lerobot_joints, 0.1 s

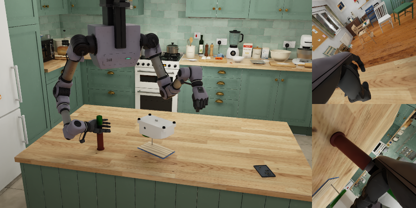R joints -29 18 87 -95 97 -43, 156 -110 134, 33 93 -14, -92 28 -25, 96, tips 15 -12 123, 26 104 125, 5 106 125, -16 106 122, -39 101 104. L joints 12 15 120 23 -94 -3, 499 299 311, 0 0 -100, -97 26 0, 16, tips 15 -25 109, 23 -68 110, 5 -43 74, -11 -40 66, -27 -37 59. Torso joints 581. Base. Camera 1781 -631 901, -84 44 -33, 46 89 1
{"right_j1.pos": -28.9, "right_j2.pos": 17.7, "right_j3.pos": 86.9, "right_j4.pos": -94.7, "right_j5.pos": 97.3, "right_j6.pos": -42.9, "right_grip.pos": 100, "right_thumb_x.pos": 15.0, "right_thumb_y.pos": -12.5, "right_thumb_z.pos": 122.9, "right_index_x.pos": 25.7, "right_index_y.pos": 103.7, "right_index_z.pos": 125.0, "right_middle_x.pos": 5.0, "right_middle_y.pos": 106.1, "right_middle_z.pos": 125.2, "right_ring_x.pos": -16.1, "right_ring_y.pos": 106.1, "right_ring_z.pos": 121.7, "right_little_x.pos": -39.4, "right_little_y.pos": 100.7, "right_little_z.pos": 103.9, "left_j1.pos": 12.2, "left_j2.pos": 15.4, "left_j3.pos": 120.4, "left_j4.pos": 22.8, "left_j5.pos": -94.3, "left_j6.pos": -3.4, "left_grip.pos": 16, "left_thumb_x.pos": 15.2, "left_thumb_y.pos": -24.9, "left_thumb_z.pos": 108.6, "left_index_x.pos": 22.8, "left_index_y.pos": -67.9, "left_index_z.pos": 109.9, "left_middle_x.pos": 5.0, "left_middle_y.pos": -43.4, "left_middle_z.pos": 74.1, "left_ring_x.pos": -11.3, "left_ring_y.pos": -40.1, "left_ring_z.pos": 65.6, "left_little_x.pos": -27.0, "left_little_y.pos": -37.3, "left_little_z.pos": 59.4, "t1.pos": 580.8, "forward.pos": 0.0, "left.pos": 0.0, "turn_left.pos": 0.0}

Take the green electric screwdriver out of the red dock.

{"right_j1.pos": -28.9, "right_j2.pos": 17.7, "right_j3.pos": 86.8, "right_j4.pos": -94.7, "right_j5.pos": 97.3, "right_j6.pos": -43.0, "right_grip.pos": 100, "right_thumb_x.pos": 16.0, "right_thumb_y.pos": -9.5, "right_thumb_z.pos": 123.9, "right_index_x.pos": 26.0, "right_index_y.pos": 105.7, "right_index_z.pos": 124.8, "right_middle_x.pos": 5.0, "right_middle_y.pos": 105.3, "right_middle_z.pos": 125.0, "right_ring_x.pos": -16.1, "right_ring_y.pos": 106.2, "right_ring_z.pos": 121.7, "right_little_x.pos": -39.9, "right_little_y.pos": 102.6, "right_little_z.pos": 103.4, "left_j1.pos": 12.2, "left_j2.pos": 15.4, "left_j3.pos": 120.4, "left_j4.pos": 22.8, "left_j5.pos": -94.3, "left_j6.pos": -3.4, "left_grip.pos": 17, "left_thumb_x.pos": 15.6, "left_thumb_y.pos": -24.9, "left_thumb_z.pos": 108.6, "left_index_x.pos": 22.9, "left_index_y.pos": -67.9, "left_index_z.pos": 109.9, "left_middle_x.pos": 5.0, "left_middle_y.pos": -43.4, "left_middle_z.pos": 74.2, "left_ring_x.pos": -11.4, "left_ring_y.pos": -40.1, "left_ring_z.pos": 65.7, "left_little_x.pos": -27.2, "left_little_y.pos": -37.1, "left_little_z.pos": 58.9, "t1.pos": 580.8, "forward.pos": 0.1, "left.pos": -0.1, "turn_left.pos": 0.0}
